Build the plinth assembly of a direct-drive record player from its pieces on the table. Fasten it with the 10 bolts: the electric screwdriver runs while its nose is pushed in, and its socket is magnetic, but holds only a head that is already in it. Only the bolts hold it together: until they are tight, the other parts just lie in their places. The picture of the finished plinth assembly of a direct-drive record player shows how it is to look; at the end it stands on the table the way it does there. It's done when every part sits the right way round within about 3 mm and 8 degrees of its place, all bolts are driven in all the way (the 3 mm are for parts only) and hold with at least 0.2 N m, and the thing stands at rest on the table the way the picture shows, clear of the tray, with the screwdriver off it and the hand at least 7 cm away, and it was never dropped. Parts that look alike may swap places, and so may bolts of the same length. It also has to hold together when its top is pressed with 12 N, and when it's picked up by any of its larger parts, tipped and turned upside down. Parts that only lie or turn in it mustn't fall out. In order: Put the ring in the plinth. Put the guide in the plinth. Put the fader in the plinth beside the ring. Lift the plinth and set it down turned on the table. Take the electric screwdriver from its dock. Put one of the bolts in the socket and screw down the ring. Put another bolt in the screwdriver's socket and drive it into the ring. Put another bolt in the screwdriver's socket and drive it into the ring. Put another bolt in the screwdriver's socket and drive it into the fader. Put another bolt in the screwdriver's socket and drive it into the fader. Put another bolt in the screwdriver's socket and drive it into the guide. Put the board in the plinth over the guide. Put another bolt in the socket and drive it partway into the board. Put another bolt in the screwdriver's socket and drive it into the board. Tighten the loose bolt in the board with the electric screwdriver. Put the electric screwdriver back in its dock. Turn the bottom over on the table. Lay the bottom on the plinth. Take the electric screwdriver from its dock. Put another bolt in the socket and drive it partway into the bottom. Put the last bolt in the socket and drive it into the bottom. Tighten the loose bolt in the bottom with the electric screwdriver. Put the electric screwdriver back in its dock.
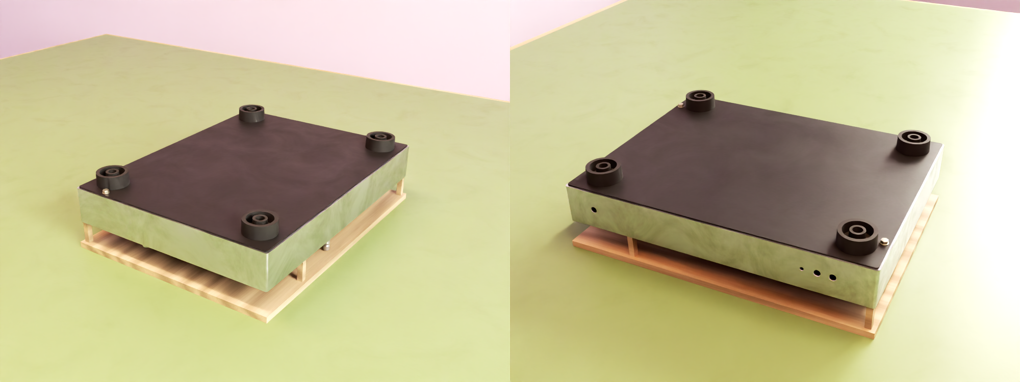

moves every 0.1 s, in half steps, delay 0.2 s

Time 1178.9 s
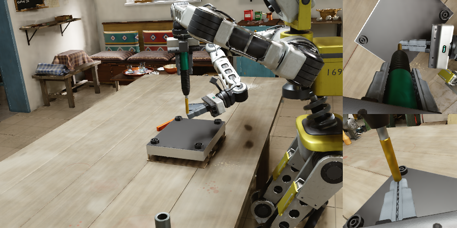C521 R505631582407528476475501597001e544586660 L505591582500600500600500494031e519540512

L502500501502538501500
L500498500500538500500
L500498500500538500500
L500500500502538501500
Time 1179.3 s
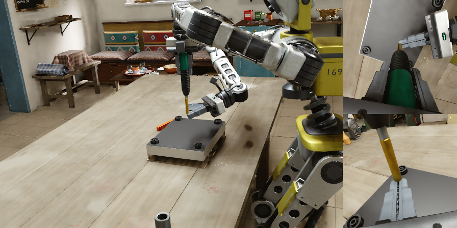C521 R505631582407528476475501597001e544586660 L505591582500600500594500465031e518542512

L500500500502540501500
L500500500500540500500
L500500500500532500500
L500500500500516500500
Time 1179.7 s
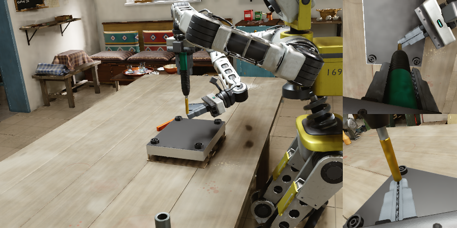C521 R505631582407528476475501597001e544586660 L505591582500600500579500439031e518544512

hold
hold
hold
hold
hold
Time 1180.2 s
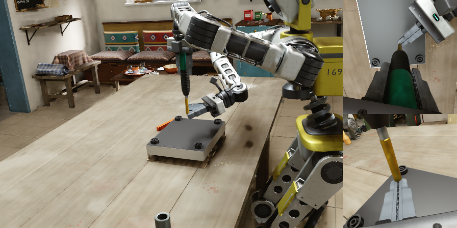C521 R505631582407529476475501597001e544586660 L505591582500600500575500434031e517545512

hold
hold
hold
hold
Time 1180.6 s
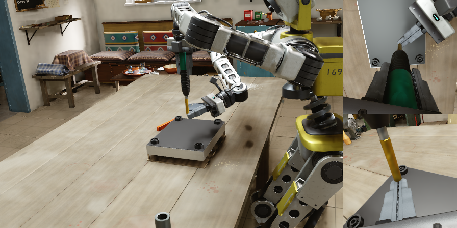C521 R505631582407529475475501597000e544586660 L505591582500600500575500434031e517544512

hold
hold
hold
hold
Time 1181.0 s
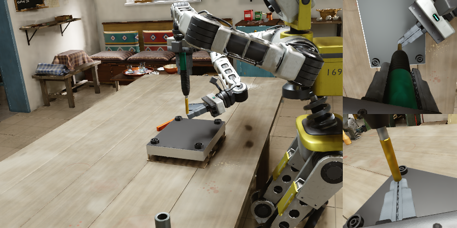C521 R505631582407529475475501597000e544586660 L505591582500600500575500434031e517544512

hold
hold
hold
hold
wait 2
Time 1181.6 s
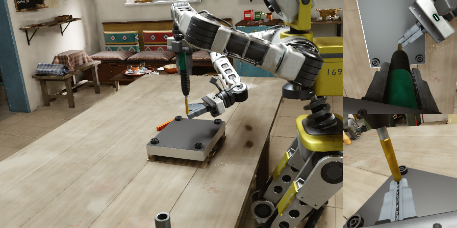C521 R505631582407528476475501597002e544586660 L505591582500600500575500434031e517544512

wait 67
R500500500500500500514
R500500500500500500507
hold
hold
L502498501
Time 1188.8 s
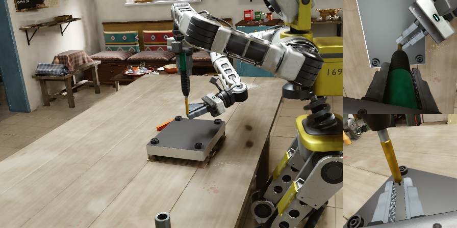C521 R505631582407528475475501597009e544586660 L505591582500600500575500434031e517545512

hold
hold
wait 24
R510500503500502500500
R525500508501502498500
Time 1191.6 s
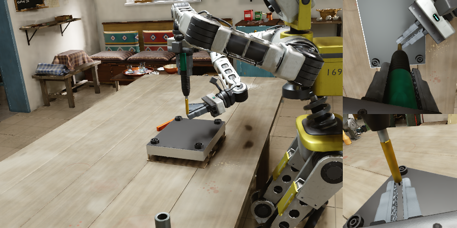C521 R505631582407528475475501597009e544586660 L505591582500600500575500434031e517545512

R527502517499506488500
R516504527495514478500
R503504530494518471500 L500496500
R499500497501498503500 L500498500
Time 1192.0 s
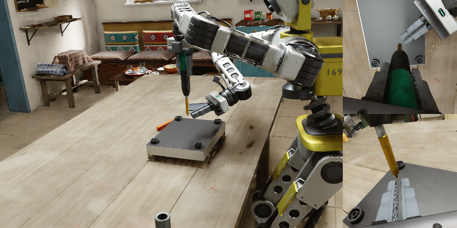C521 R509632585408534479478503598007e545586661 L505591582500600500575500434031e517545512

hold
R502500492
hold
hold
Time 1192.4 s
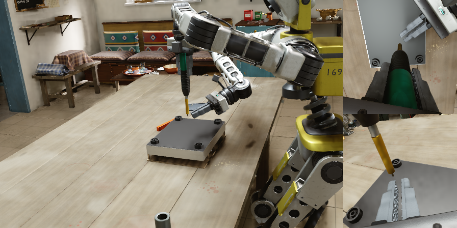C521 R509632585409535479479503598007e546586662 L505591582500600500575500434031e517545512

hold
hold
hold
hold
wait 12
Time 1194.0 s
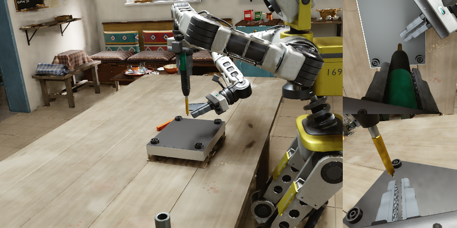C521 R509632585409535479479503598007e546586663 L505591582500600500575500434031e517545512

hold
hold
hold
hold
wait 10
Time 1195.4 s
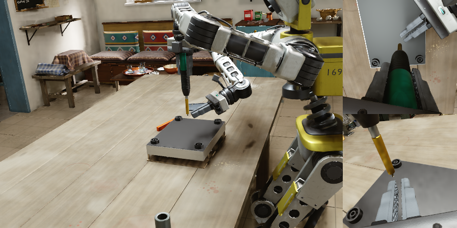C521 R509632585409535479479503598007e546586663 L505591582500600500575500434031e517545512

hold
hold
hold
hold
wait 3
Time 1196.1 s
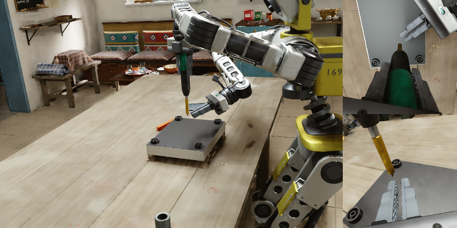C521 R509632585409535479479503598007e546586663 L505591582500600500575500434031e517545512

hold
hold
hold
hold
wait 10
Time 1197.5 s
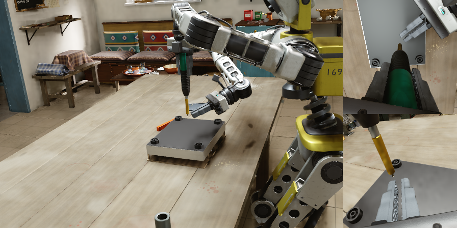C521 R509632585409535479479503598007e546586663 L505591582500600500575500434031e517545512

hold
hold
hold
hold
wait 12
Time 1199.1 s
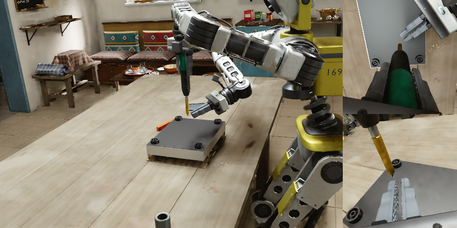C521 R509632585409535479479503598007e546586663 L505591582500600500575500434031e517545512

hold
hold
hold
hold
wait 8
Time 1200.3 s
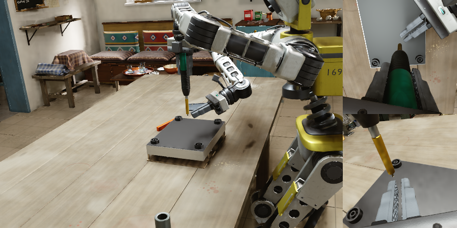C521 R509632585409535479479503598007e546586663 L505591582500600500575500434031e517545512

hold
hold
hold
hold
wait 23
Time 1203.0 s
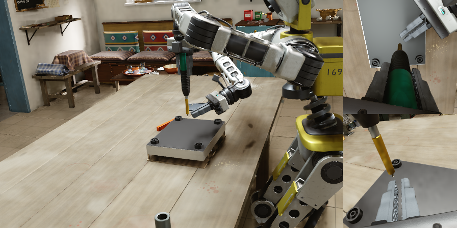C521 R509632585409535479479503598007e546586663 L505591582500600500575500434031e517545512

hold
hold
hold
hold
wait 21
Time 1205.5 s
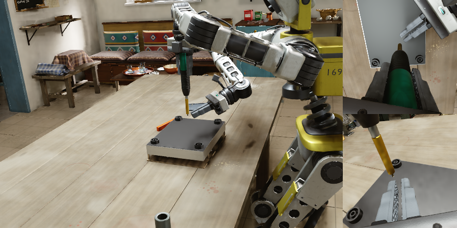C521 R509632585409535479479503598007e546586663 L505591582500600500575500434031e517545512

hold
hold
hold
hold
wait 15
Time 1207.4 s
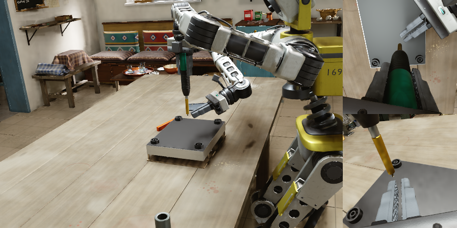C521 R509632585409535479479503598007e546586663 L505591582500600500575500434031e517545512

hold
hold
hold
hold
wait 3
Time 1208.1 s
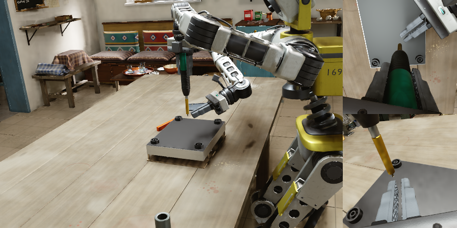C521 R509632585409535479479503598007e546586663 L505591582500600500575500434031e517545512

hold
hold
hold
hold
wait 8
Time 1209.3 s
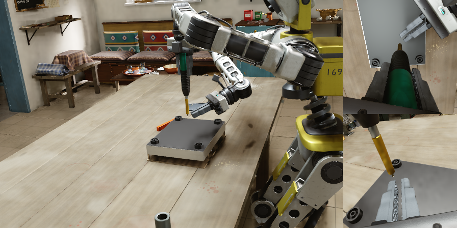C521 R509632585409535479479503598007e546586663 L505591582500600500575500434031e517545512

hold
hold
hold
hold
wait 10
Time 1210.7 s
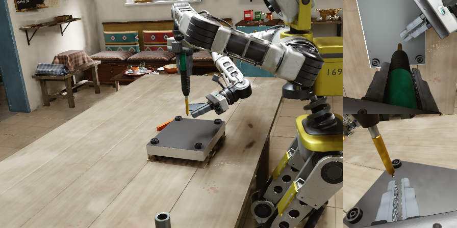C521 R509632585409535479479503598007e546586663 L505591582500600500575500434031e517545512

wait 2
L500496500
L499486506500502500500
L497474516500504500500
L490478544500510500500
L484488574500518500500
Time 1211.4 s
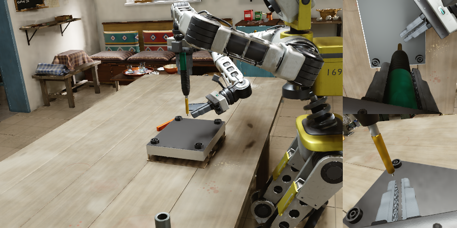C521 R509632585409535479479503598007e546586663 L505590583500600500574500433031e518544514

L489498592500524500500
L498502597502526501500
L520512592501530503500
L544524583501534503500
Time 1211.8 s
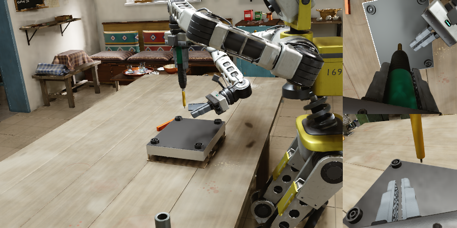C521 R509632585409535479479503598007e546586662 L503588599501600500564499423031e521545533

L564534566500534500500
L574536545500532500500
L581538521500528500500
L587538504500524500500
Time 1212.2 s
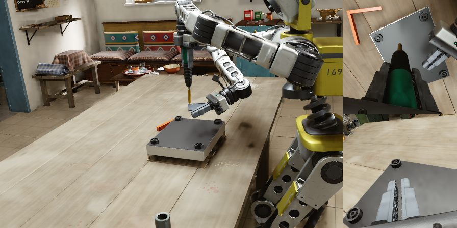C521 R509632585409535479479503598007e546586662 L513594616500600500544500410031e525549546

L580536494501520498500
L571532490501516498500
L548526492500510500500
L524524496500506500500
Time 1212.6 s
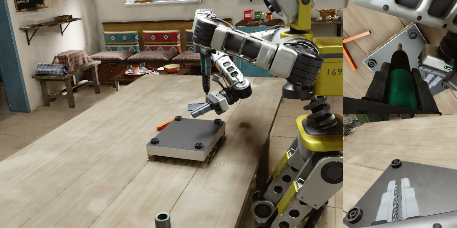C521 R509632585409535479479503598007e546586663 L531602616500600500527500404031e523551544

L509524500e499504502
L502522501
L502518501
L503516499
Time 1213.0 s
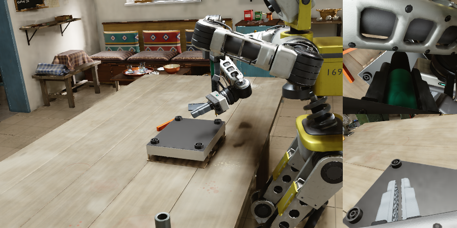C521 R509632585409535479479503598007e546586663 L536608616500600500523500403031e523552545

L501510498
hold
hold
hold
